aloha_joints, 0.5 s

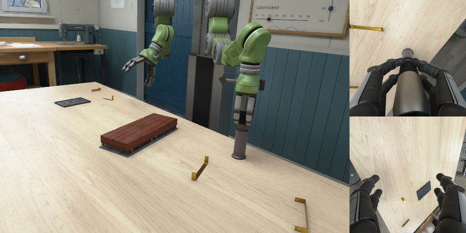R joints -53 -58 72 103 10 -120 93, 358 -36 152, 58 -7 -81, 81 -11 58, 123, tips 18 -69 147, 18 70 147, -18 70 147, -18 -70 147. L joints 54 10 62 39 57 -144 33, 374 604 129, 0 0 -100, -86 -50 0, 13, tips 19 15 144, 18 -13 144, -18 -13 145, -18 15 144. Torso joints 666. Base. Camera 1110 1116 423, -62 -71 -32, -76 64 5
[0.945, 0.173, 1.074, 0.687, 0.988, -2.509, 0.571, 0.10, 0.019, 0.015, 0.144, 0.018, -0.013, 0.144, -0.018, -0.013, 0.145, -0.018, 0.015, 0.144, -0.932, -1.006, 1.265, 1.792, 0.177, -2.093, 1.616, 0.98, 0.018, -0.069, 0.147, 0.018, 0.070, 0.147, -0.018, 0.070, 0.147, -0.018, -0.070, 0.147, 0.666, 0.000, 0.000, 0.000]

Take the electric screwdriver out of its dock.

[0.944, 0.181, 1.177, 0.605, 1.038, -2.572, 0.621, 0.00, 0.018, 0.000, 0.137, 0.019, 0.010, 0.132, -0.017, 0.012, 0.132, -0.017, -0.012, 0.131, -0.488, -0.828, 1.238, 1.641, 0.400, -2.097, 1.420, 0.70, 0.018, -0.054, 0.147, 0.018, 0.048, 0.147, -0.018, 0.048, 0.147, -0.018, -0.047, 0.147, 0.666, 0.000, 0.000, 0.000]
